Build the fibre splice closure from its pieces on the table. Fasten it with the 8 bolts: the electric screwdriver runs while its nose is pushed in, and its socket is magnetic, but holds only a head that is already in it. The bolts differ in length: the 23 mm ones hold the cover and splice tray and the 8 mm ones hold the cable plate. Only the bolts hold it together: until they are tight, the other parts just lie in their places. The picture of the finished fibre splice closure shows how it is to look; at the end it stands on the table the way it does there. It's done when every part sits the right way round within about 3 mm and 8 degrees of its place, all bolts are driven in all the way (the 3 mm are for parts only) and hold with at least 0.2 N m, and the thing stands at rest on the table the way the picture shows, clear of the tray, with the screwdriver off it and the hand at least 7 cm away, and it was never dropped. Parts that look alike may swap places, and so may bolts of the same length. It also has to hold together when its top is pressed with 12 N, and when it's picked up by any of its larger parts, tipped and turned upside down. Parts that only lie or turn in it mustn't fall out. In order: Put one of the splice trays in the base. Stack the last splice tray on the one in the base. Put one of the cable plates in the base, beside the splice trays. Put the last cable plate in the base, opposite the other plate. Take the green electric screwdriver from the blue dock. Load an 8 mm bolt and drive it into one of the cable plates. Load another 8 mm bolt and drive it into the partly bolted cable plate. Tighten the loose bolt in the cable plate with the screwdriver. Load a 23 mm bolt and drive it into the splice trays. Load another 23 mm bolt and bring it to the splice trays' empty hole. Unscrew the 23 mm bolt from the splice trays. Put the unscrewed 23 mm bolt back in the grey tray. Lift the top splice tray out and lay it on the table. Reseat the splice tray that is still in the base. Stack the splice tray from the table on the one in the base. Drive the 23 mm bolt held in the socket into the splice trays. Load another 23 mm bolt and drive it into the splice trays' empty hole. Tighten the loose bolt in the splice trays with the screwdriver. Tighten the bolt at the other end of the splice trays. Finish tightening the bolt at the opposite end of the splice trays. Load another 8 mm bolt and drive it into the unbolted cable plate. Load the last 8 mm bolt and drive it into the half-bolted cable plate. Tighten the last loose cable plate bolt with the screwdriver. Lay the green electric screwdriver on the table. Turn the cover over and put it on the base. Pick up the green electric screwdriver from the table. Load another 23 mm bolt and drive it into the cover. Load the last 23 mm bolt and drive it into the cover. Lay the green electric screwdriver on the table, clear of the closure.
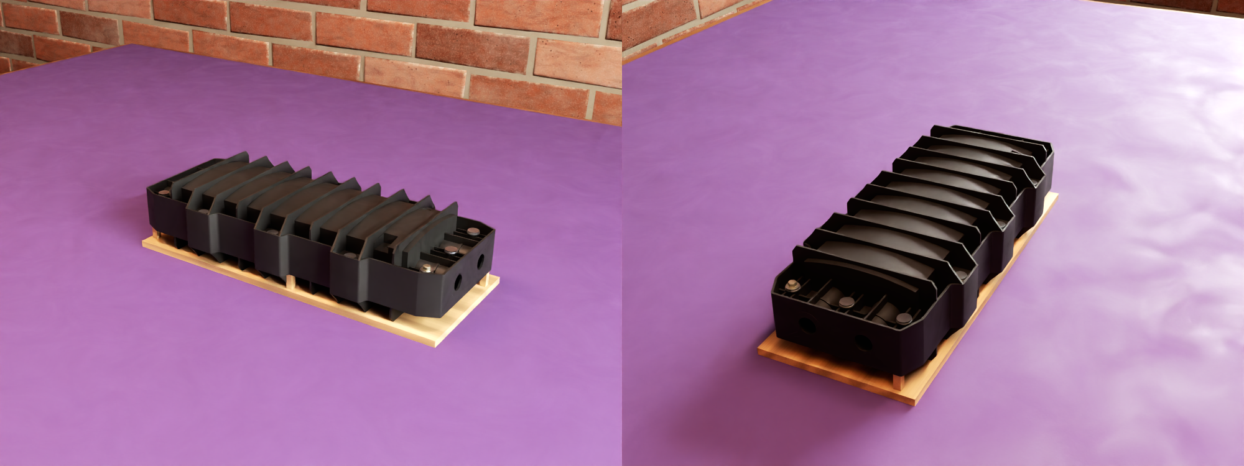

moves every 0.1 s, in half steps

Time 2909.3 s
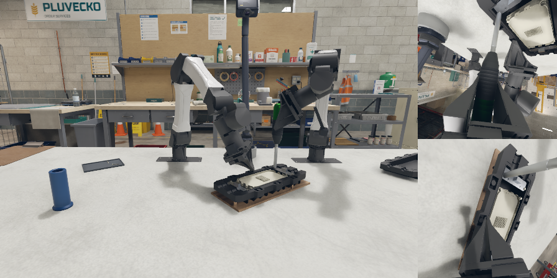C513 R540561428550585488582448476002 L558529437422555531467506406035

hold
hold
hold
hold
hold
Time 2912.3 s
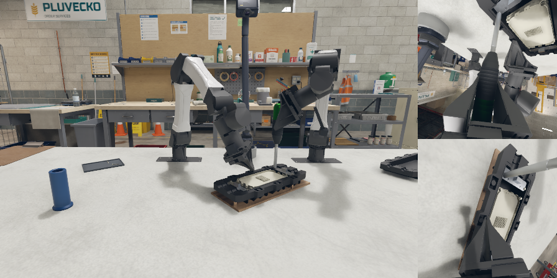C513 R540561428551585488582448476002 L558529437422555531467506406035

hold
hold
hold
hold
hold
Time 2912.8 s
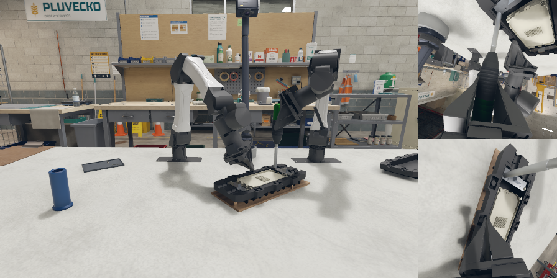C513 R540561428551585488582448476002 L558529437422555531467506406035

hold
hold
hold
hold
hold
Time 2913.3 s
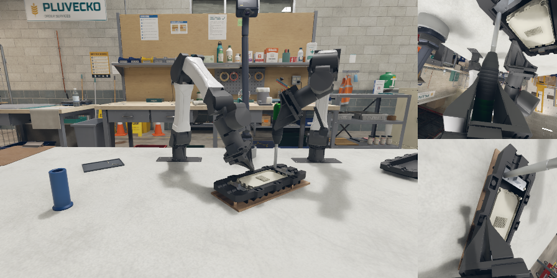C513 R540561428551585488582448476002 L558529437422555531467506406035

hold
hold
hold
hold
hold
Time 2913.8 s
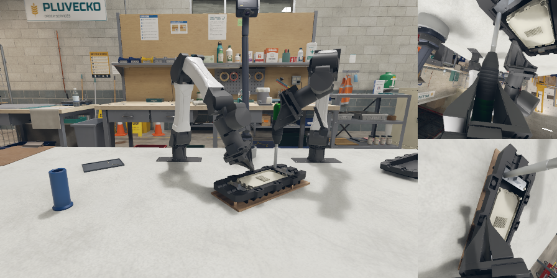C513 R540561428551585488582448476002 L558529437422555531467506406035

hold
hold
hold
hold
L492494498502502506500
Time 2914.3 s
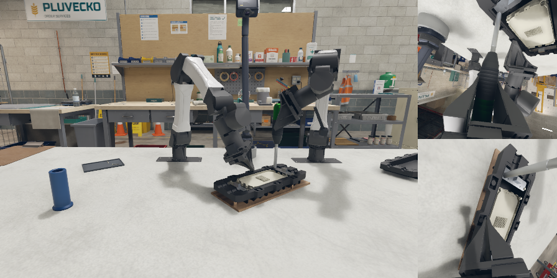C513 R540561428551585488582448476002 L558529437422555531467506406035

L496506496502502500500
L500516488498502496500
L502524476492502494500
L503532466486504494500
L505536460482504492500
